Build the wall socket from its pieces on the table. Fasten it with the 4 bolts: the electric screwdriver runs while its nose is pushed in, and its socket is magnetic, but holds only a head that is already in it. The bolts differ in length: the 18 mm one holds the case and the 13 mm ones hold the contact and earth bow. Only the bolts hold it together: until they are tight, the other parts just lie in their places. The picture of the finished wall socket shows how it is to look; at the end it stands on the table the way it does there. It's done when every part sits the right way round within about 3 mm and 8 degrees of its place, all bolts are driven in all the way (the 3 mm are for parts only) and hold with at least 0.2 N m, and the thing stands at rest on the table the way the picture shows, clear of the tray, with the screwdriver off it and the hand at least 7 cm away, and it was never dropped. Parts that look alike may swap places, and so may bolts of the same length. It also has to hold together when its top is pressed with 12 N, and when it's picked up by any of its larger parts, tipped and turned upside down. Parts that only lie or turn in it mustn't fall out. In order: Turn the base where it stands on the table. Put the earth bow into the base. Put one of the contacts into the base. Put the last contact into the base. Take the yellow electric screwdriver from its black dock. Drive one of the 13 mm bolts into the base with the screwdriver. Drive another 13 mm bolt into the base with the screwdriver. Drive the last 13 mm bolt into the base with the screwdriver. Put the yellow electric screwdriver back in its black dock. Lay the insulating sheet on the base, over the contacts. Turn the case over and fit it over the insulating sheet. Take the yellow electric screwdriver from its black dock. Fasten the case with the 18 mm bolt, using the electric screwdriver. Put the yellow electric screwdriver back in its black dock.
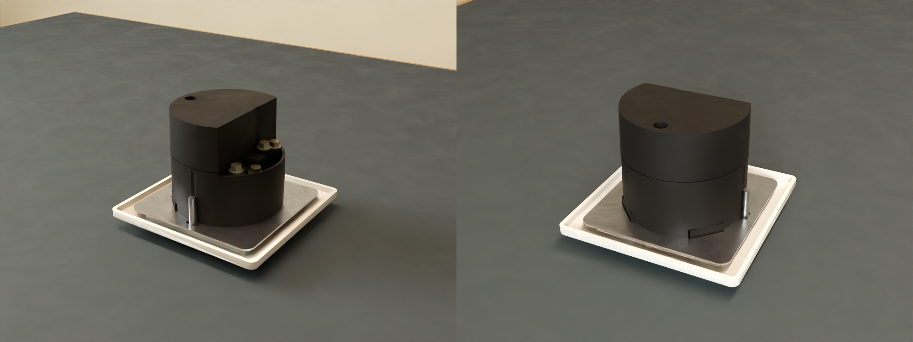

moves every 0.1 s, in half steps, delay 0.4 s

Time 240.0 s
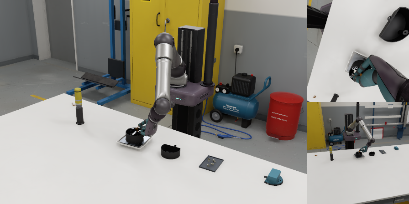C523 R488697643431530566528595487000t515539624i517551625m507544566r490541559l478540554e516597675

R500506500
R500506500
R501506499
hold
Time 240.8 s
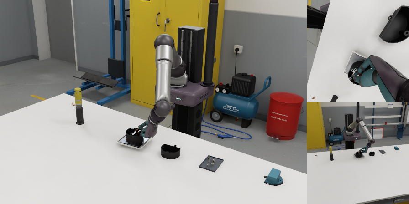C523 R488700642431530566528595487000t515539624i517551625m507544566r490541559l478540554e516598674

R500500503
hold
hold
hold
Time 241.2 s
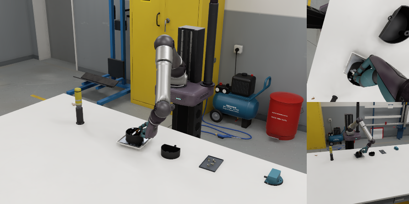C523 R488701642431530566528595487000t515539624i517551625m507544566r490541559l478540554e516599674

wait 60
R501500501
R501500499
R503500497
R504498496
R507498496
R507498496
hold
Rt500504499i500498500
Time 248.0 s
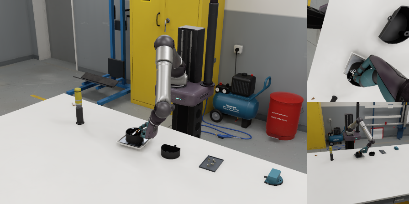C523 R488701642431530566528595487000t515539624i517551625m507544566r490541559l478540554e516599673

R501498499t499500500i500499500
Rt500497500i500501500
Rt500495500i500503500
Rt500495500i499504501
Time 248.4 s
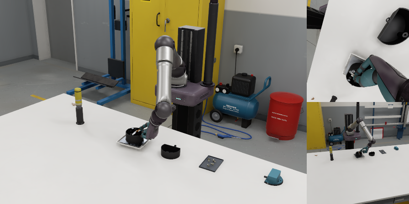C523 R489701641431530566528595487000t516539625i517551625m507544566r490541559l478540554e516600673

Rt500499500i499506501r500500501
Rt500501500i499506501r500500501
Ri499506500
Ri499507501
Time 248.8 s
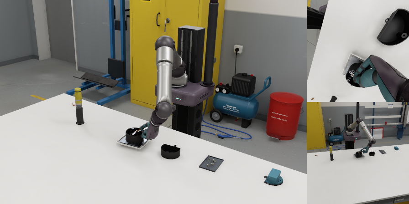C523 R490701640431530566528595487000t515537625i517552625m507544566r490541559l478540554e516600673

Ri498508501
Ri498509502
Ri498510503
Ri498511503
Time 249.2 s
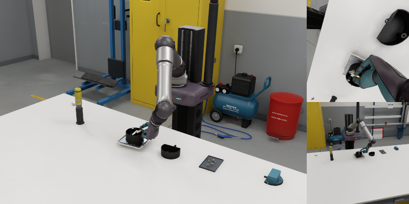C523 R490701640431530566529595487000t515535625i517553625m507544566r490541560l479540554e516600673

Ri498512503
R497500503
R497498503i498513503
hold
Ri498513502
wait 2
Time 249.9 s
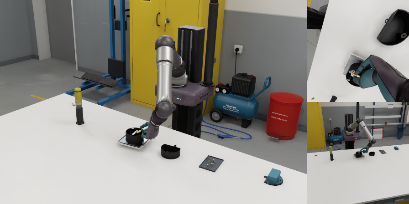C523 R490700640431530566529595487000t515536625i516554625m507544566r490541560l479540554e516600673

hold
Ri497512502
hold
R500502503
hold
R504502504
R509502505
R513502507
R517500508
R519496507
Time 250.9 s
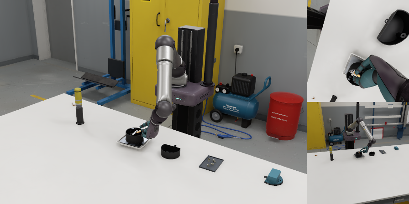C523 R490700640431530566529595487000t515536625i516557626m507544566r490541560l479540554e516599673

R520490502
R521482498
R518478495
R514476494i499502501
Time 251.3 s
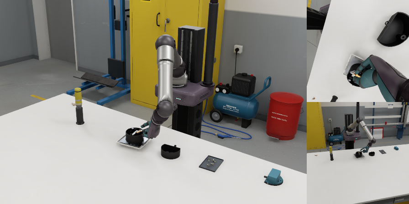C523 R491699641431530566528595486001t515536625i516559626m507544566r490541560l479540554e517599673

R510480496i501493499m500500502r500500502l500500502
R506484497i502490498
hold
R501496501i501496499m500500502r500499504l500499504
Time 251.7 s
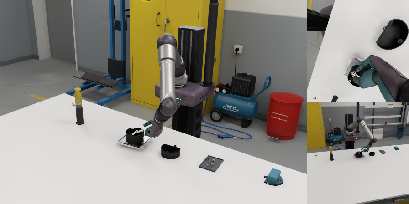C523 R494697641431530566529595487005t515536625i514567628m507544566r490541560l479540554e519597674

Ri500498499r500499504
Rm500500502
Rm500500502r500500502
Rm500500502
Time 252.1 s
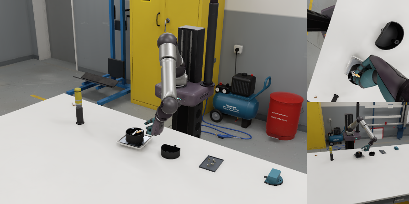C523 R496695639431530566528595487001t515536625i516559626m507544568r490541562l479540556e519597674

Rm500500502
Rm499500502
Rm499500502
Rm500500502
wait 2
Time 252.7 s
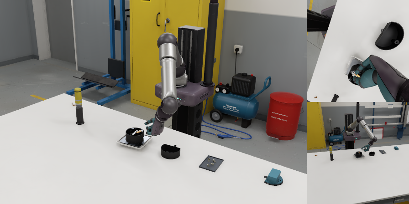C523 R496695640431530566528595487000t515536625i516557625m506544572r490540566l479539559e519597674

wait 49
R500490503t500497500i500504500
R500476503
R500458503
R500446503
R499450504
hold
hold
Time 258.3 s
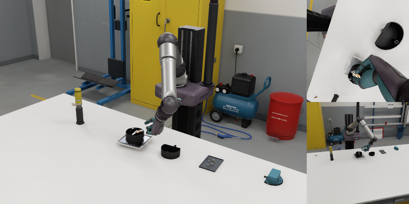C523 R496694640431530566528595487003t515534625i516560625m506544574r490540566l479539559e520596675

hold
hold
R499498501
hold
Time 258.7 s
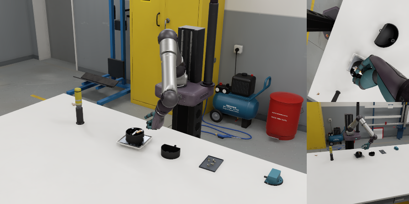C523 R496686640431530566529595486004t515533625i516561625m506544574r490540566l479539559e520592678

B500498500
R500498503 B500491500
B500480500
B500467500
B500455500
B500446500
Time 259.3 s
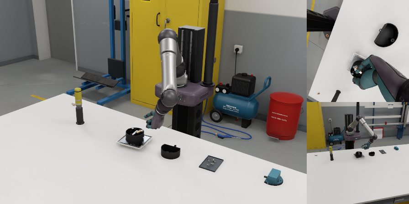C523 R496686640431530566528595487004t515533625i516561625m506544574r490540566l479539559e520592678

B500439499
B499434499
B499432500
B500432500
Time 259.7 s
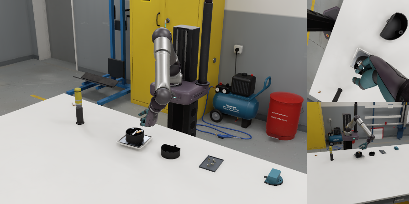C523 R486686647431530566528595487004t515533625i516561625m506544574r490540566l479539559e510592685

B500435500
B500440499
B500447499
B500456500
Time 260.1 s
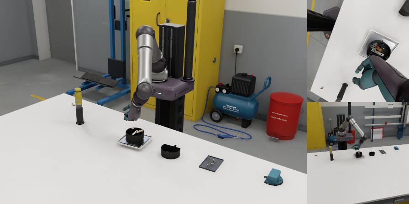C523 R464686663431530566529595487004t515533625i516561625m506544574r490540566l479539559e489592701

B500466500
B500479500
B500491500
hold
